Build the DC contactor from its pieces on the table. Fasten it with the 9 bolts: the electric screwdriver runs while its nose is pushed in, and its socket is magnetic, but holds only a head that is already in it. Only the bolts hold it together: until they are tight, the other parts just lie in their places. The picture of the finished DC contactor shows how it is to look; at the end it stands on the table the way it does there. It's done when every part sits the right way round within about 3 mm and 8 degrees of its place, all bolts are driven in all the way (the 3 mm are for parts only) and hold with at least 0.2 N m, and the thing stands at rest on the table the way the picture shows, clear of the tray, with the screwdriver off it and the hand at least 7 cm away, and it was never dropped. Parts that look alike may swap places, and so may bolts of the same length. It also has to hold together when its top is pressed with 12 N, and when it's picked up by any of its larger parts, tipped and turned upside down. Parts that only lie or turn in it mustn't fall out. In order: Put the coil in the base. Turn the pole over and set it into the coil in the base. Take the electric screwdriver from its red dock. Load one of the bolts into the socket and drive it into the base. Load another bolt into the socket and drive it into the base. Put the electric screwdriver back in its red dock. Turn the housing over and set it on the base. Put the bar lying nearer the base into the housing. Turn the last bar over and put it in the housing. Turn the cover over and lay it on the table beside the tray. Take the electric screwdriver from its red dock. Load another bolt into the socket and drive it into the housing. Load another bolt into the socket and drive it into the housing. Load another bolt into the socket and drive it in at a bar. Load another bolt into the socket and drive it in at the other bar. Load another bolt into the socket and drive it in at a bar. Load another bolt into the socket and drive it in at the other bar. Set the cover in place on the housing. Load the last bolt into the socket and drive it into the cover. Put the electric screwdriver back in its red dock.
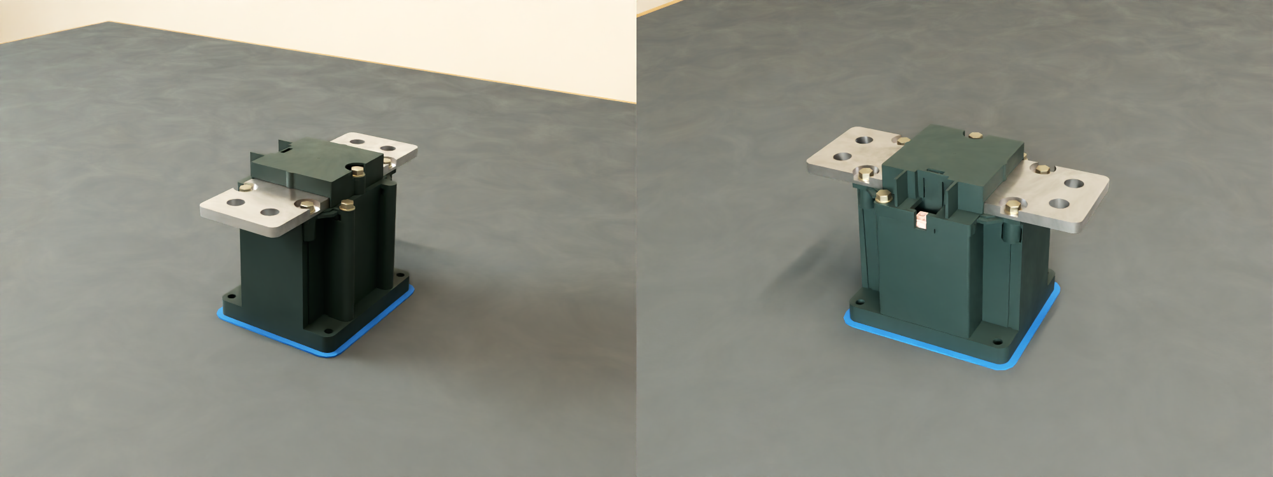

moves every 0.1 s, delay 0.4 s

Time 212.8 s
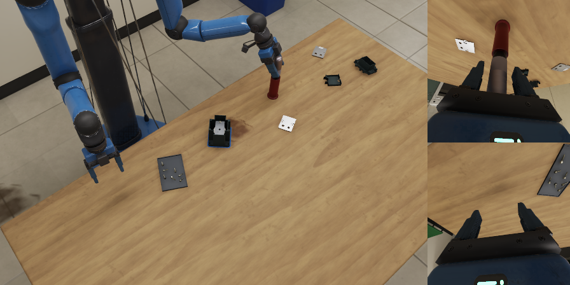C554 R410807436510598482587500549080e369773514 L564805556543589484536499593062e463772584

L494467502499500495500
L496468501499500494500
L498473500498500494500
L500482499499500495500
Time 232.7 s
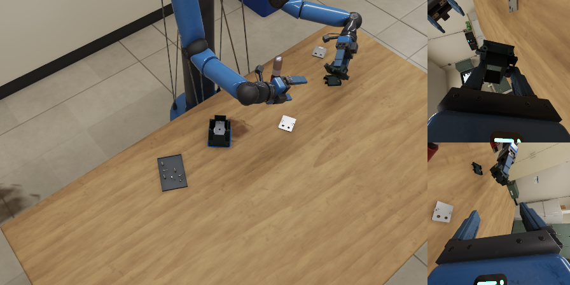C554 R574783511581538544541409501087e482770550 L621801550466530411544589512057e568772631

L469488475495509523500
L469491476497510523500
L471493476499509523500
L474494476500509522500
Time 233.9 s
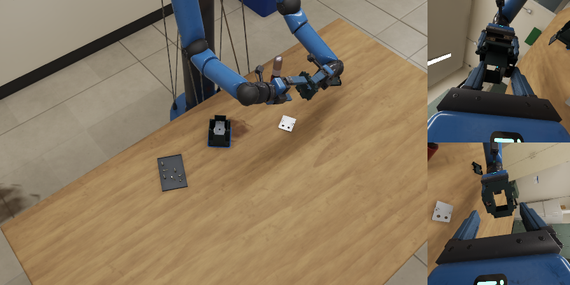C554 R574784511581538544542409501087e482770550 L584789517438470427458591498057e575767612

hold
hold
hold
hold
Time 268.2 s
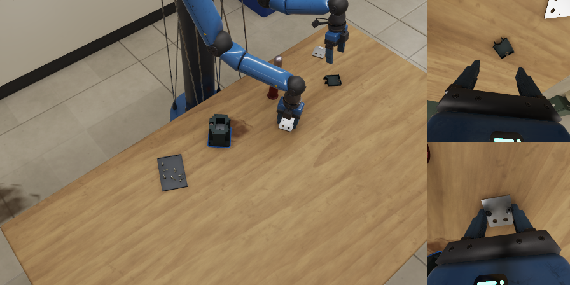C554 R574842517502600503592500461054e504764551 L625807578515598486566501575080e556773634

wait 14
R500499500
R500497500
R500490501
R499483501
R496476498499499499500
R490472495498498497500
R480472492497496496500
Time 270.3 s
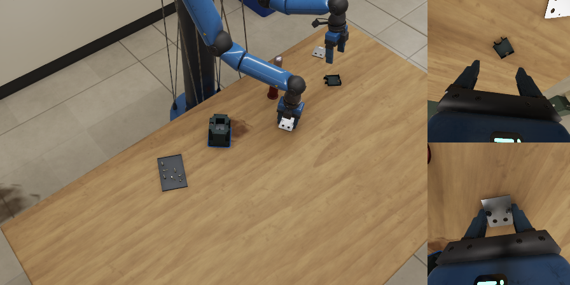C554 R574842517502600503592500461055e504764551 L625807578515598486566501575080e556773634

R471475489497493496500
R463479486497492497500
R458483484496492498500
R456487483497493499500
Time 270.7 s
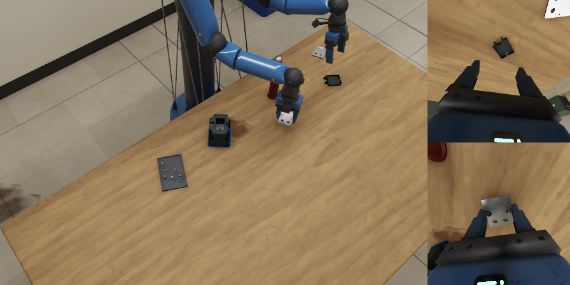C554 R570831516505600501593496463055e499767553 L625807578515598486566501575080e556773634

R456489484497493501500
R457489484498493502500
R457489482498494502500
R457489482499495503500
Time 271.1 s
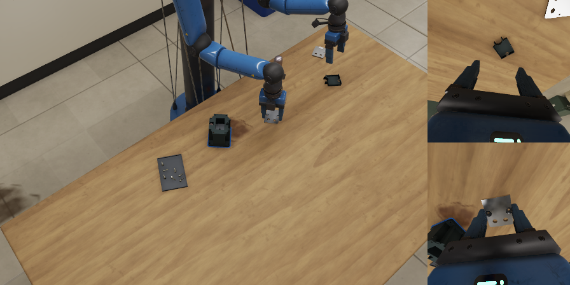C554 R553822510510599497596489475055e485771557 L625807578515598486566501575080e556773634

R456490483500495504500
R455492483500495504500
R455493482501496503500
R458498484502497503500
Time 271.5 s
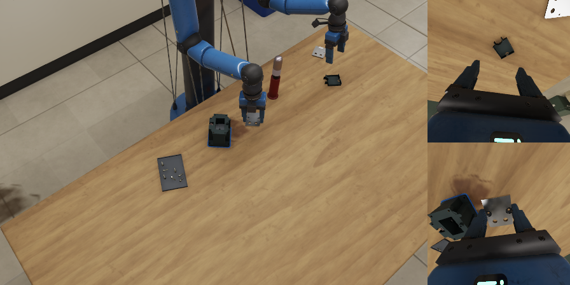C554 R534817502509599494598490484055e476773562 L625807578515598486566501575080e556773634

R463504487503497504500
R473509490503498504500
R483514494
R492514497501500502500
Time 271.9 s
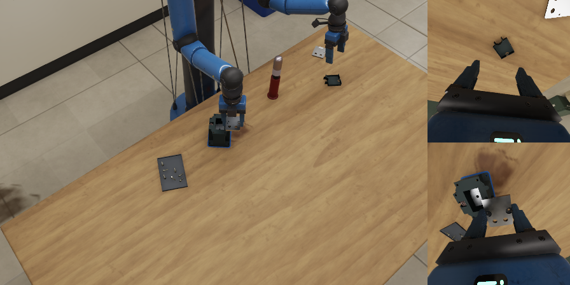C554 R514813494505600496599495491055e472773564 L625807578515598486566501575080e556773634

R497509499
R500504500500500500500
hold
R500500500
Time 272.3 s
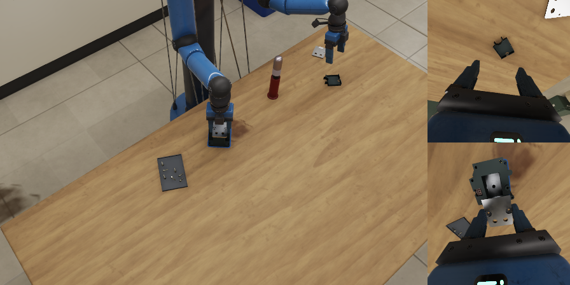C554 R504818491501600500600499493055e472773563 L625807577515598486566501575080e556773634

hold
hold
hold
hold
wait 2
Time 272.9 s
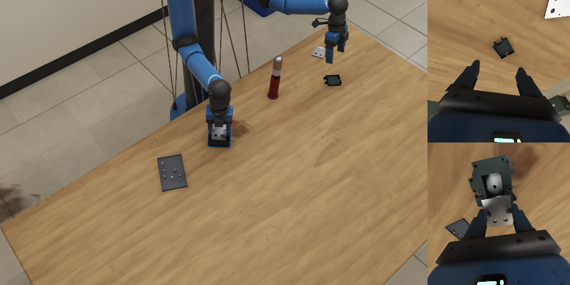C554 R504820491500600500600500493055e472773563 L625807578515598486566501575080e556773634

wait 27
R500500500
R500501500
R500501500
R500501500
R500501501
hold
R500500500
hold
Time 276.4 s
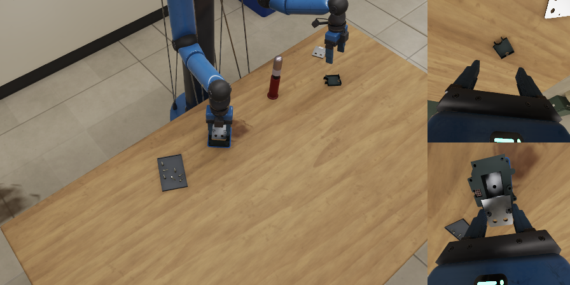C554 R504821491500600500600500493055e472773563 L625807578515598486566501575080e556773634

R499501500
hold
hold
hold
hold
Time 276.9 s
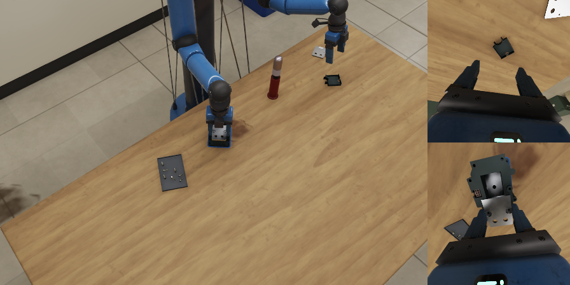C554 R504822491500600500600500493055e472773563 L625807578515598486566501575080e556773634

hold
hold
hold
hold
R500500500500500500514
R500501500500500500509
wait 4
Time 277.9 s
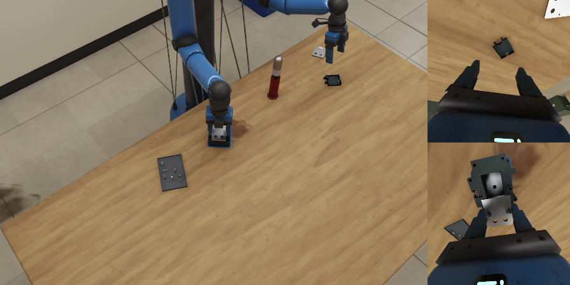C554 R503822491500600500600500494055e472773563 L625807578515598486566501575080e556773634

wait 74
R500499500 L500501503500499500500
R500497501500500500505 L500503508501499500504
R500491500 L500508517502498501500
R499484500500500500509 L499513527503496502500
R498480494499497499500 L498517535503495503500
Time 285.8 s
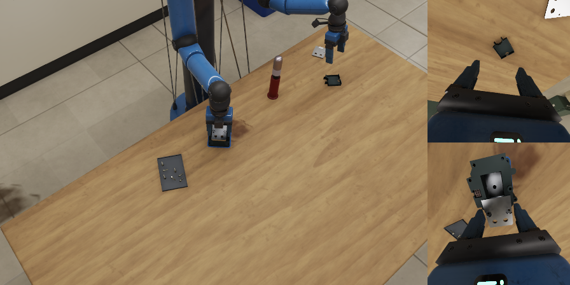C554 R503822491500600500600500494064e472773563 L625807578515598486566501575080e556773634

R496479485498494498507 L498520540503494504500
R493482474496490498500 L499522542503493504500
R490488463494484498500 L500522541504493504500
R488491456492481498500 L499521541504492505503
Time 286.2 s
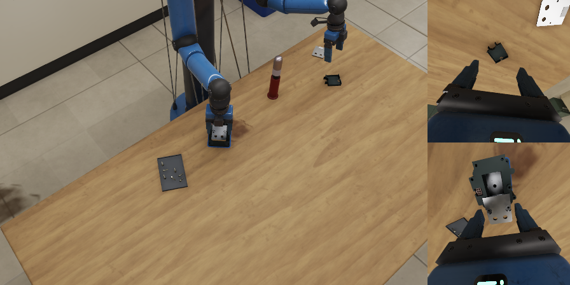C554 R503818490500600500600500494073e472773563 L625811585514598489563500578084e554773636

R487492453492480498500 L498521542503491505500
R487493456492480499500 L498521538502492504500
R488493460492481500500 L499522532502493504500
R490494469494485500500 L500522522502495503495
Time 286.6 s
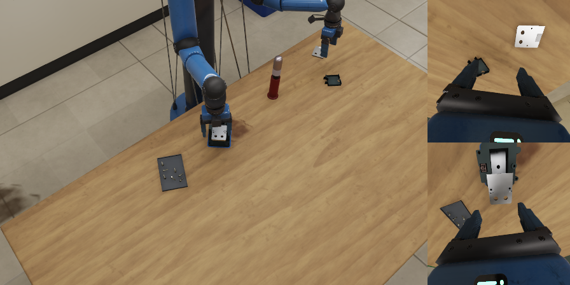C554 R500811480504600494599496510080e473772556 L625820603508600495555500584084e548773639

R494496480496490500500 L501521512502497502500
R497498489497495501500 L501517505
R499499496499498501500 L500511502500500500505
L500505501500500499500
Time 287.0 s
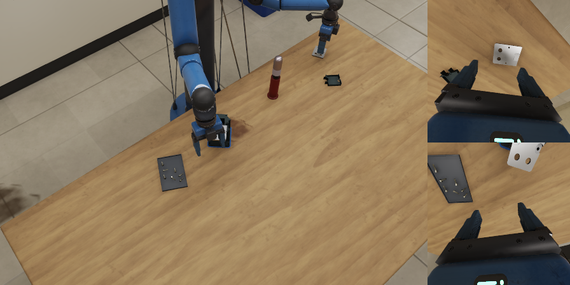C554 R495807460509598485592498540080e474770545 L624830620501600498544501590087e545773638

hold
L500500500
hold
hold
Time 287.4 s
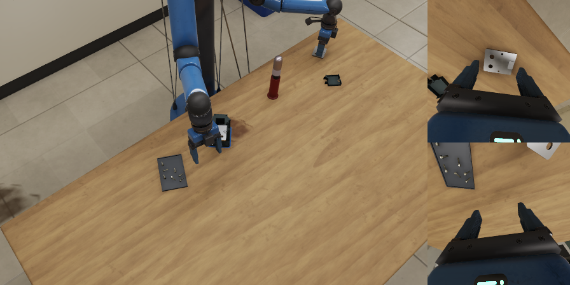C554 R493806454510598482587500549080e474769541 L624838623499600500542501591082e546773638

hold
hold
hold
hold
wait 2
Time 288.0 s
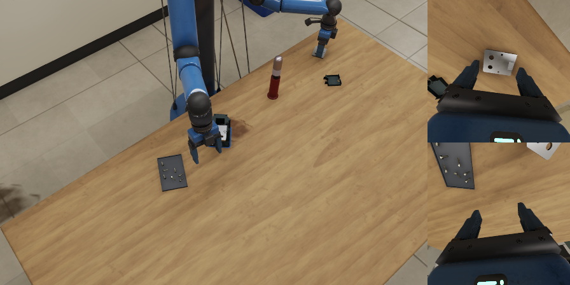C554 R493806454510598482587500549080e474769541 L624838623500600500542500591082e546773638

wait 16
L500502499
L500505498
L501508499
L501509500
L500507500
L500504500
hold
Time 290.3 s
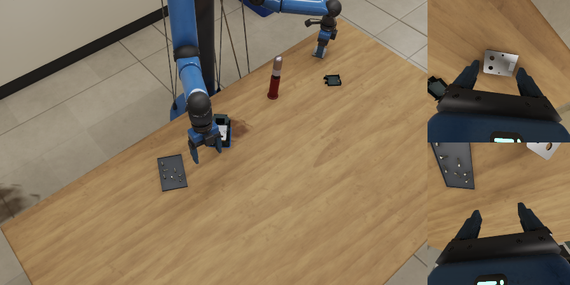C554 R493806454510598482587500549080e474769541 L624840623500600500542500591082e546773638

L500501501
L500501500500500500460
L500500500500500500460
L501500500500500500460
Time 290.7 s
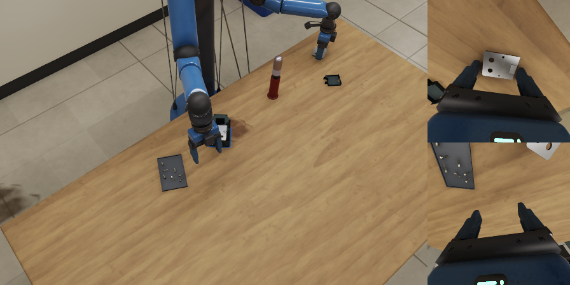C554 R493806454510598482587500549080e474769541 L624843623500600500542500591082e547773638

L500500500500500500460
L500500500500500500490
L500500500500500500490
L500500500500500500490
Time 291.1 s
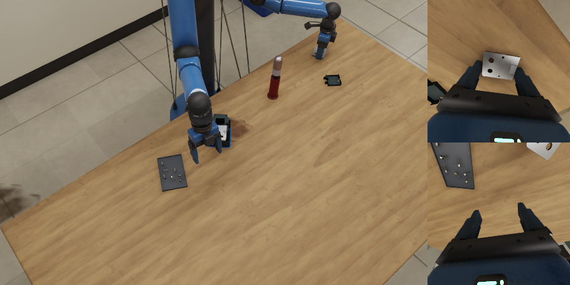C554 R493806454510598482587500549080e474769541 L625843623500600500542500591069e547773638

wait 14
R500499500500500500503
R503499502500501498500 L500499500
R507498506500501495496 L500497500
R515497514502503491500 L500491500
R524495522504505485494 L500483501
R531493528506505481500 L501478496499501500500
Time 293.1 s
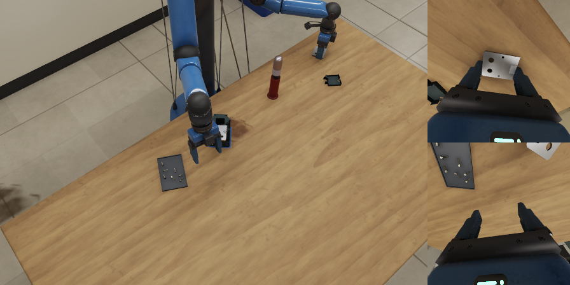C554 R493806454510598482587500549080e474769541 L625843623500600500542500591069e547773638

R535492532508506478489 L503476489497503500500
R537492535511506477500 L504478477494507500500
R538490536514505478500 L503481465491510500500
R538489537516504479500 L500484457487512500500
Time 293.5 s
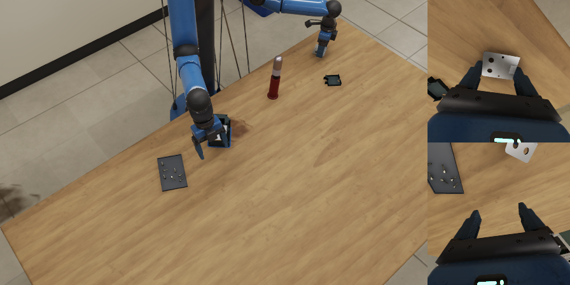C554 R500805460523596484588486545083e473770545 L625839623500600500542500591069e546773638

R537489537519503479496 L496484454484514500500
R536488537521501480500 L493482453482514501500
R535488537523500482500 L490481453481514502500
R535488538526499483500 L487481454481515502500
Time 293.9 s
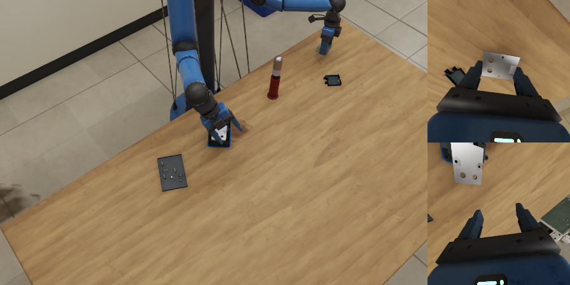C554 R516801475553585495581451532072e472772554 L626830613500600491550508586069e548773638

R534487538528497484500 L485481456480515502500
R532487537529496486500 L483481457480515503500
R531487536529494488500 L480481457480515504500
R529488535530493490500 L478480458480515505500
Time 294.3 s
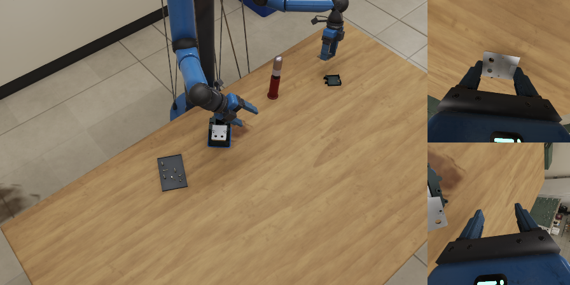C554 R532796491575564517564424510068e472772558 L623822592494594467567529569069e551773637

R528488534530492492500 L478478459480515506500
R526489531527492494500 L478478461481515507500
R525491527522493496500 L478478463481515508500
R522494522515495498500 L476478465481514509500
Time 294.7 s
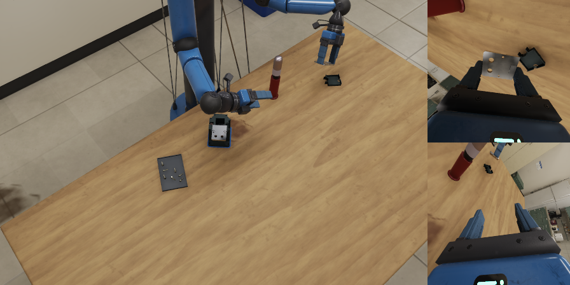C554 R546791508583534543547415477068e473772558 L615814573480580444578548540069e553773636

R518497518508497499500 L474477466481514510500
R514499513503499499500 L473476468481513511500
R509501508 L472476470482513512500
R505501504 L469476474482512512500
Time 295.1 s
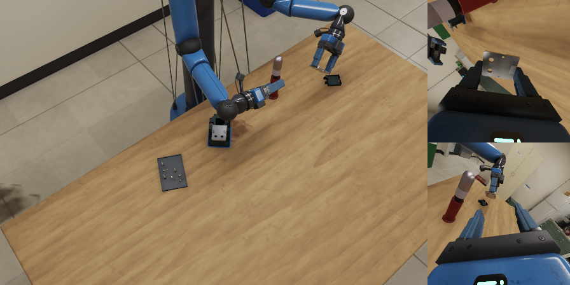C554 R558787521579505561544426449068e476772556 L605804555458558431578562505069e559773633

L466476479483511513500
L465480484486509512500
L465485489489507509500
L470490491493504505500
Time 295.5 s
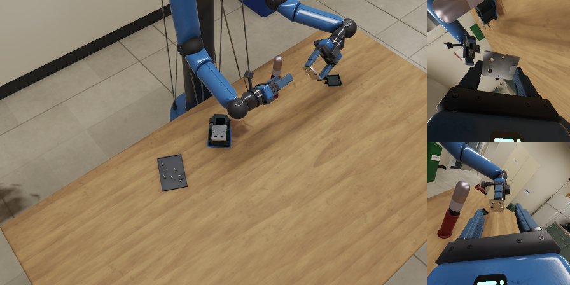C554 R565786527578500563544429445068e477772556 L593794541436530429565571471069e565772628

L477495490496502502500
L484498491
L490499494500500501500
L495499497
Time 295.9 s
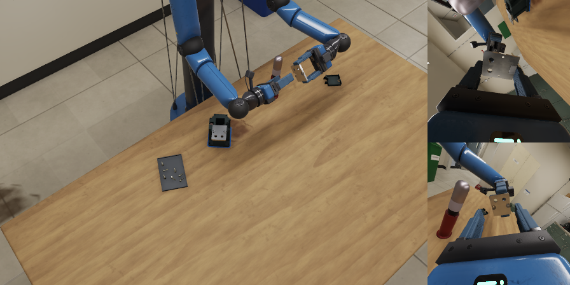C554 R565786528578500563544429445068e477772557 L578786533423503436547571448069e565771625

L498500499
hold
hold
hold
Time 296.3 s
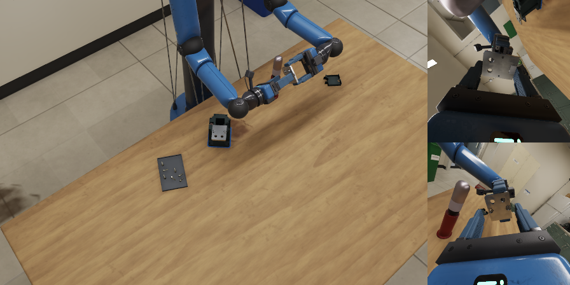C554 R565786528578500563544429445068e477772557 L570784529422500438544570444069e563772625

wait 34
R502499501
R504499503
R506500505
R506500506500501500500
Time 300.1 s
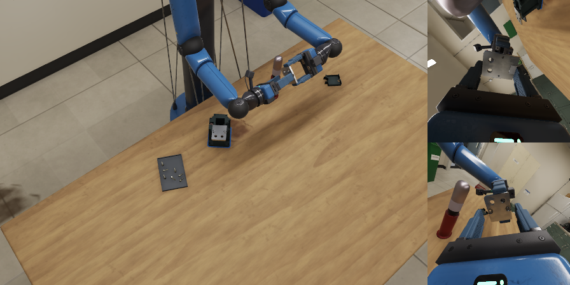C554 R565786528578500563544429445068e477772557 L570784529422500437544570445069e563772625

R505499505
R503499504
R502500502
R501500501
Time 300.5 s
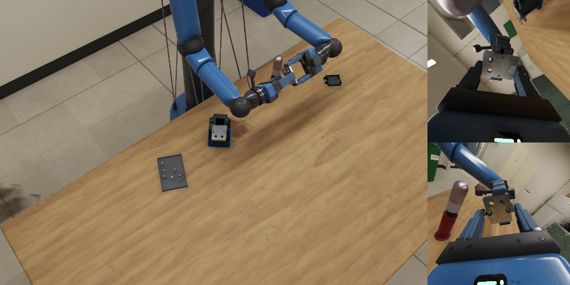C554 R568786529578500563544429445068e477772557 L570784529422500437544570445069e563772625

hold
R500499500500500500460
R500499500500500500460
R500500500500500500460
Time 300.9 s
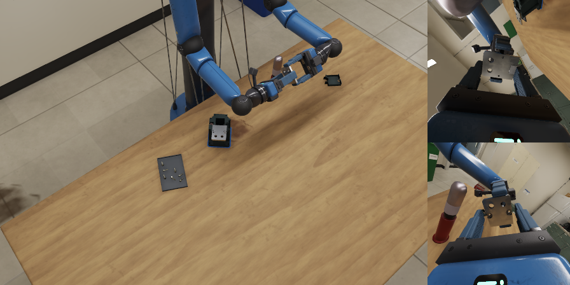C554 R569786530578500562544429445068e477772558 L570784529422500437544570445069e563772625

hold
R500500500500500500460
R500499500500500500490
R500499500500500500490
R500499501500500499490
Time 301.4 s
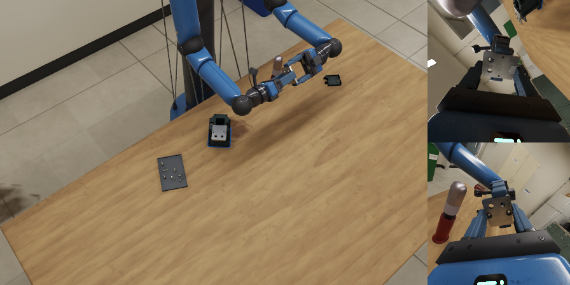C554 R569786530578500562544429445054e477772558 L570784529422500437544570445069e563772625

hold
hold
R500500500
hold
hold
L500499500
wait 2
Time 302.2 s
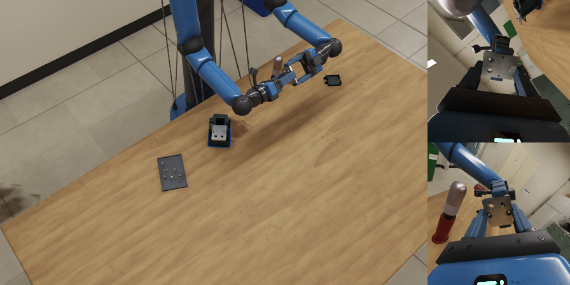C554 R569786531578500562544429445055e477772557 L570784529422500437545570445069e563772625

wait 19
L500499500500500501514
L500499500500500501511
hold
hold
hold
hold
hold
L501500502
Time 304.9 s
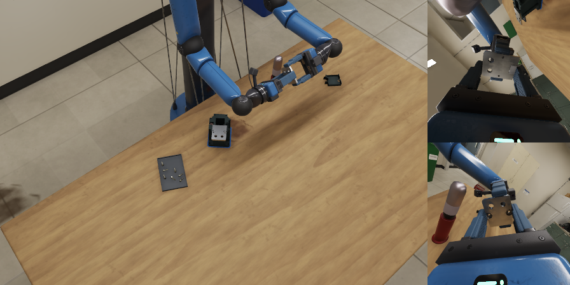C554 R569786530578500562544429445055e477772557 L570784529422500437544570445073e563772625

L504500504
L510501509501499498500
L517502514503498497500
R499499500 L522506518507496493500
R497499498499500501500 L525510521512494488500
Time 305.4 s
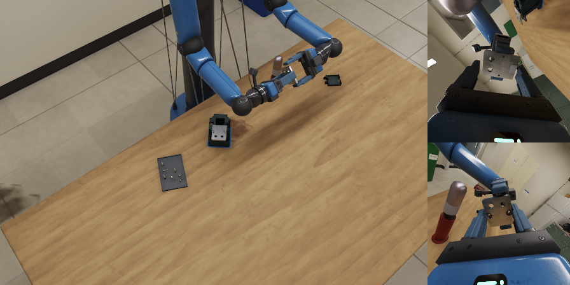C554 R569786530578499562543429445055e477772557 L570784529422499437544571445080e563772625

R491501496496500502500 L527514523517491484500
R485504495493501503500 L529517523521488482500
R480509494488502506500 L530517524523485482500
R476513493483503510500 L531515526524484483500
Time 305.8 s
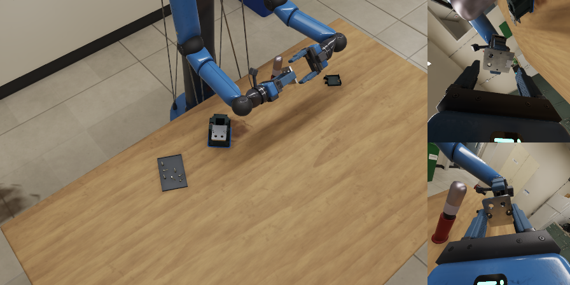C554 R569786530578499562543429445055e477772557 L577786535425508435550571450080e563772627

R473514493481503512500 L532515527524483484500
R472516493480503514500 L532516528524482486500
R471517492480503515500 L532515529524481487500
R470516491481503516500 L532513529524480487500
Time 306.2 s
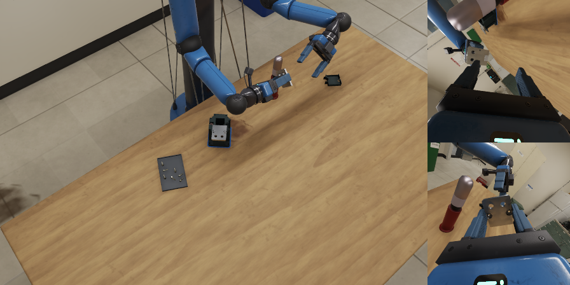C554 R563788528579511560547426453055e475772560 L590793545443545431574565482080e559773632

R469516491483503518500 L533512529523479488500
R468516491484503519500 L533511530523478489500
R467516491484502520500 L530510529521479489500
R466515491485502521500 L527508527519481490500
